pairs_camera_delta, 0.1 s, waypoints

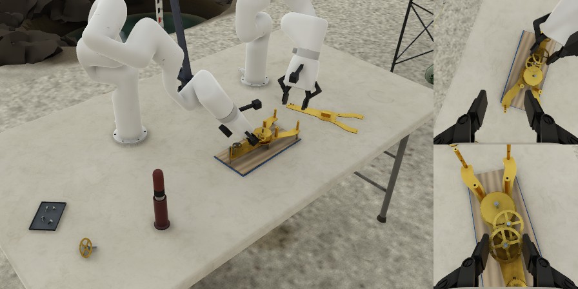R 111 -31 1599, 51 46 73, 50 53 -68, 53. L 268 -147 1562, -22 94 24, -88 -30 37, 61. Camera 1020, 2 -80 -60

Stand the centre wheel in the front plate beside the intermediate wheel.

R: position x=+0 y=-1 z=-1 rotation rx=-0.1 ry=+0.1 rz=+0.0 grip=-9 | L: position x=+0 y=+0 z=+0 rotation rx=+0.2 ry=+0.3 rz=+0.4
